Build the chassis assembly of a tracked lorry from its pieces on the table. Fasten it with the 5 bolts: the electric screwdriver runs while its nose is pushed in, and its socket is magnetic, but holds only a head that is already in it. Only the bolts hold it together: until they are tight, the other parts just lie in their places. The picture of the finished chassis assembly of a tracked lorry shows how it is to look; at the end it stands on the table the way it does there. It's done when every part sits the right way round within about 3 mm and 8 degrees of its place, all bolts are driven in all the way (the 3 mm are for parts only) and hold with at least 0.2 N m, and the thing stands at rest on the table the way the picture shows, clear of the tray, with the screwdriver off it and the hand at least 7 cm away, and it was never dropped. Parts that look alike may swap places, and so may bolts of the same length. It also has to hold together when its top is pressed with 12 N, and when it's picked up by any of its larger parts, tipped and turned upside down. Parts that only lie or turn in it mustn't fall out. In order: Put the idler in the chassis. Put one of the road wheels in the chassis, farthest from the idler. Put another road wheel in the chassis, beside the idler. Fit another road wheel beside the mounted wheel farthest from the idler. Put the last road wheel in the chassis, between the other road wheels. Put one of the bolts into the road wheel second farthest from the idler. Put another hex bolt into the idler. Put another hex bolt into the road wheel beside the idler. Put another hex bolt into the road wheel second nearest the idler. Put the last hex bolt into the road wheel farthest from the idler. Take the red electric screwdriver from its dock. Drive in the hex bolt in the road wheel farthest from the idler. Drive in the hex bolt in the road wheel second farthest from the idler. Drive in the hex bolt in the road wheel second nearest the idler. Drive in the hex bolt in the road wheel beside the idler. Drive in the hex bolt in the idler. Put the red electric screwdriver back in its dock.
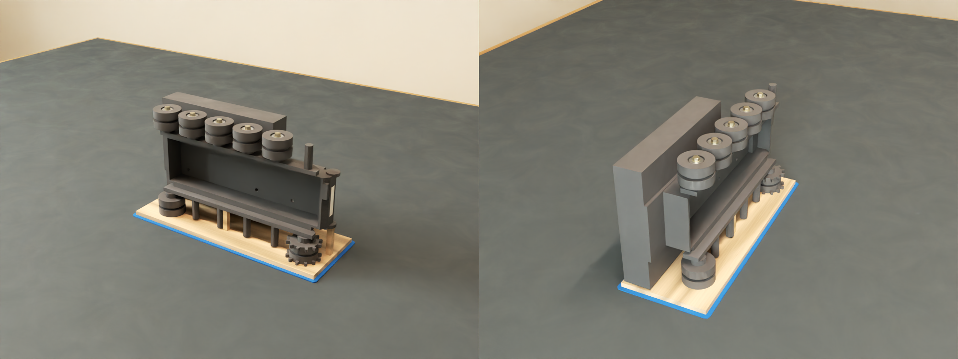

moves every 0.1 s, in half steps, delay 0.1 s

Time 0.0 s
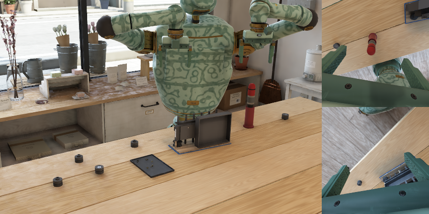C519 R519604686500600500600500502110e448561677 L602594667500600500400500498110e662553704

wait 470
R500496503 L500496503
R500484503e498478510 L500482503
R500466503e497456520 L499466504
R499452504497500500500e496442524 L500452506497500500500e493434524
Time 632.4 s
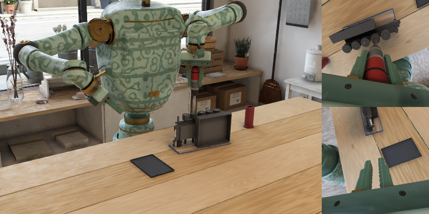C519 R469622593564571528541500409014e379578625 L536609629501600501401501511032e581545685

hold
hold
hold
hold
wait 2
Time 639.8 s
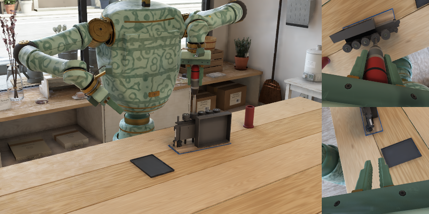C519 R469622593564571528541500409014e379578625 L536608629501600501401501511032e581544685

L507480504
L515482510
L524486513
L528490514
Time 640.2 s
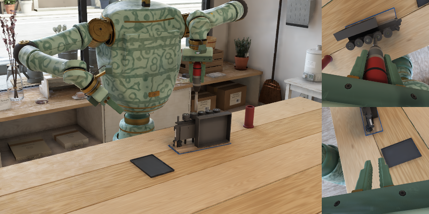C519 R469622593564571528541500409014e379578625 L539605630501600501401501511032e582542687

L527494516
L521498513
L513500507
L506500503
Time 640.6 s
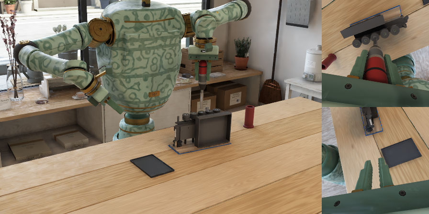C519 R469622593564571528541500409014e379578625 L544604633501600501401501511032e586542691

hold
hold
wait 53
L504500501500500506500
L513502502498500513500
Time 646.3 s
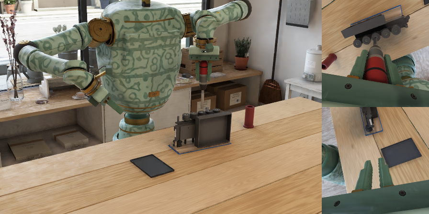C519 R469622593564571528541500409014e379578625 L545604633500600501401500511032e587542691

L524502502498500521500
L534502503498500530500
L534502503497500528500
L525502503498500521500
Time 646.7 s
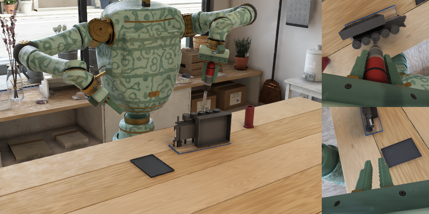C519 R469622593564571528541500409014e379578625 L551606633480598499403480512032e596550698

L513500502500500511500
hold
hold
hold
L501498501499500501500
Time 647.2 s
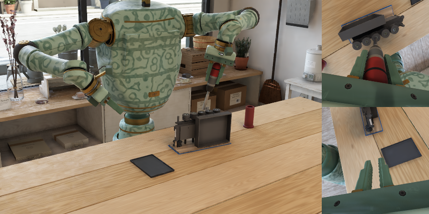C519 R469622593564571528541500409014e379578625 L553606633475597500404476512032e598552699

hold
hold
L499496501
hold
L499498501
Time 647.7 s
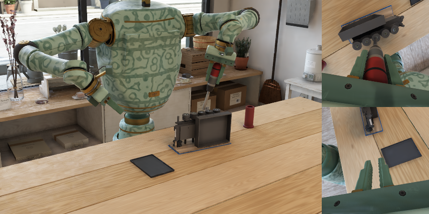C519 R469622593564571528541500409014e379578625 L553606633475597499404475512032e598552700

L499502501
L496504501
L496504501
L499504501
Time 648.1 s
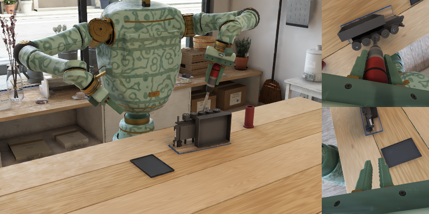C519 R469622593564571528541500409014e379578625 L553607633475597499404475512032e598553699

L499504501
L499504501
hold
hold
hold
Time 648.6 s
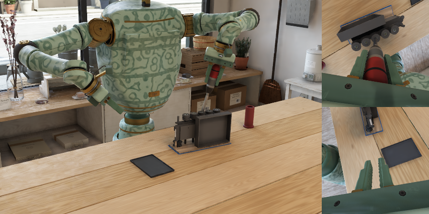C519 R469622593564571528541500409014e379578625 L552608634475597499404475512032e598553699

hold
L499500501
hold
hold
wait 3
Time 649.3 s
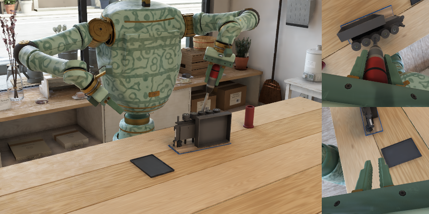C519 R469622593564571528541500409014e379578625 L552608634475597499404475512032e598553699

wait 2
L497502500e497510497
L494502500501500496500
L489502500500500492500
L486502500500500489500
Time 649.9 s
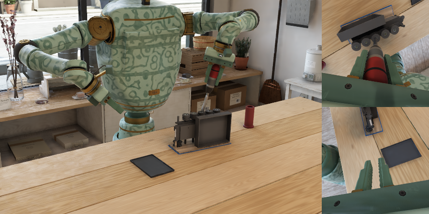C519 R469622593564571529541500409014e379578625 L552608633477597499403477512032e597553698

L484500498502500484500
L482498498502500484500
L479498498502500482500
L479500498502500482500
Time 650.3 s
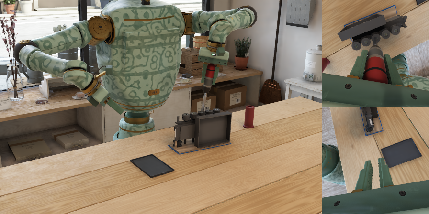C519 R469623593564571528541500409014e379578625 L549607633487599500402487511032e594550695

L480500500502500484500
L486500500500500489500
L492500500499500493500
L496500501499500496500
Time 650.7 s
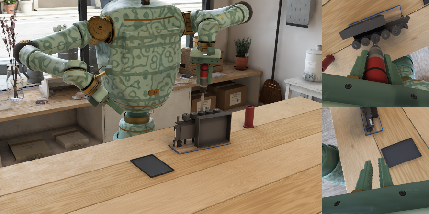C519 R469623593564571528541500409014e379578625 L545607633499600501401499511032e587545690

hold
hold
hold
hold
L500502500
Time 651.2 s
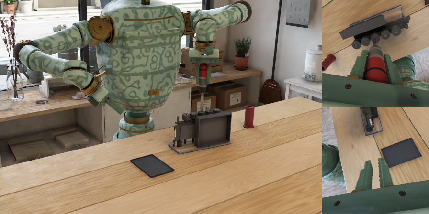C519 R469622593564571528541500409014e379578625 L544607633501600501401500511032e587545690

L500506500
L500510500
L500510500
L500510500
L500510500
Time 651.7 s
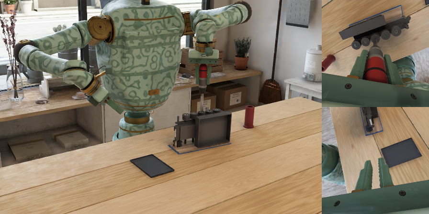C519 R469622593564571528541500409014e379578625 L544608633501600501401501511032e587545690

hold
hold
hold
L500510500
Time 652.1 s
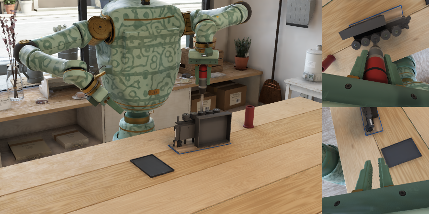C519 R469622593564571528541500409014e379578625 L544608633501600501401501511032e587545690

hold
hold
hold
hold
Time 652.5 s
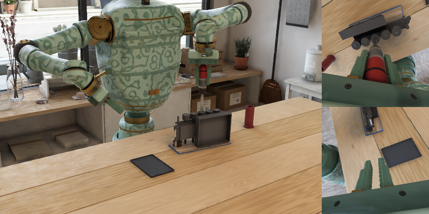C519 R469622593564571528541500409014e379578625 L544608633501600501401501511032e587545690

hold
hold
L500510500
hold
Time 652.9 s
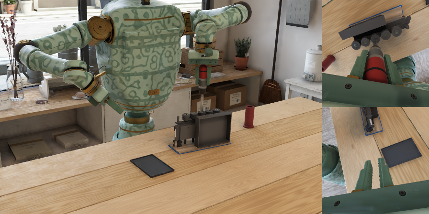C519 R469622593564571528541500409014e379578625 L544608633501600501401501511032e587546690

hold
hold
hold
hold
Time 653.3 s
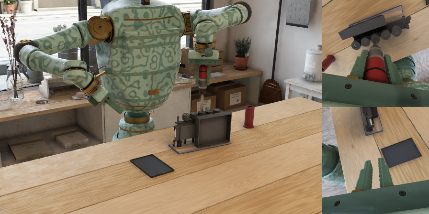C519 R469622593564571528541500409014e379578625 L544608633501600501401501511032e587546690

hold
L500510500
hold
hold
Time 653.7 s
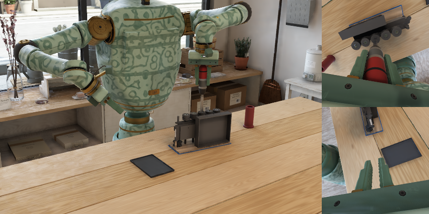C519 R469622593564571528541500409014e379578625 L544609633501600501401501511032e587546690

hold
hold
hold
L500510500
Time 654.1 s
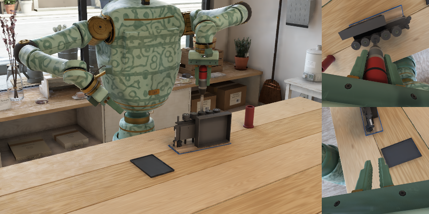C519 R469622593564571528541500409014e379578625 L544609633501600501401501511032e587546690

hold
hold
hold
hold
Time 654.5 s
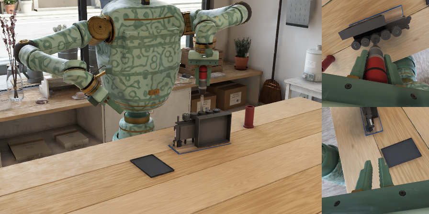C519 R469622593564571528541500409014e379578625 L544609633501600501401501511032e587546690

Le499492501
hold
hold
hold
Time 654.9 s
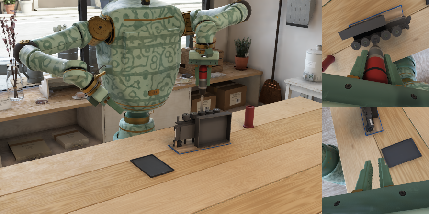C519 R469622593564571528541500409014e379578625 L544609633501600501401501511032e587544690

hold
hold
hold
hold
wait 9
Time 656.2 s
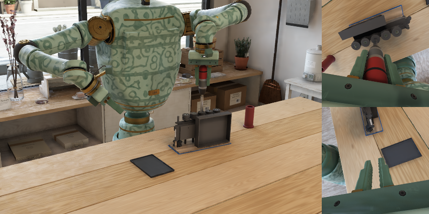C519 R469622593564571528541500409014e379578625 L544609633501600501401501511032e587544690

hold
hold
hold
hold
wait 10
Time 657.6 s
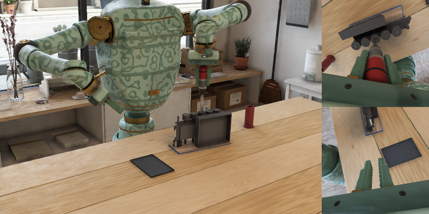C519 R469622593564571528541500409014e379578625 L544609633501600501401501511032e587544690

hold
hold
hold
hold
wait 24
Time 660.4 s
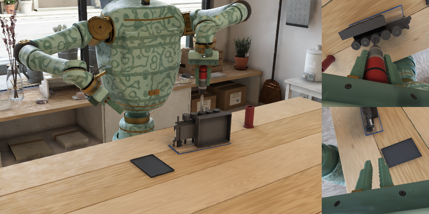C519 R469622593564571528541500409014e379578625 L544609633501600501401501511032e587544690

hold
hold
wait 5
L500508500
hold
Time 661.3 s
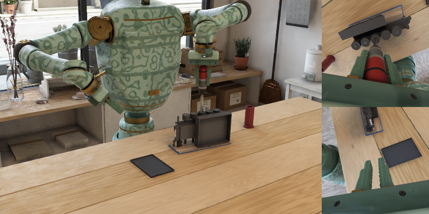C519 R469622593564571528541500409014e379578625 L544609633501600501401501511032e587544690

L500504500
L500500500
L500496500
L500492500
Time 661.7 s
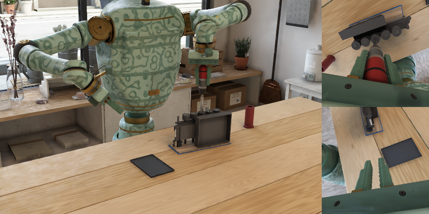C519 R469622593564571528541500409014e379578625 L544608633501600501401501511032e587544690

L501488501
L503482503
L510480507
L520486512
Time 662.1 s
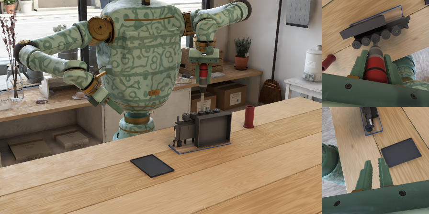C519 R469622593564571528541500409014e379578625 L545606633500600501401500511032e587542691

L525492514
L528494514
L524496513
L517498509
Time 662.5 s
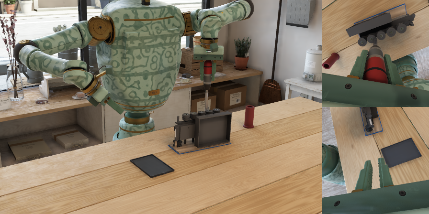C519 R469622593564571528541500409014e379578625 L550604635501600501401500511032e590542695

L508500506
hold
hold
hold
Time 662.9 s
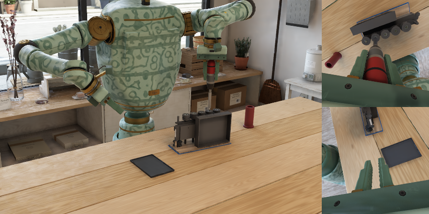C519 R469622593564571528541500409014e379578625 L552605637501600501401501511032e592542696

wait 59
L499502501
L499508501
L500510500
L500508500
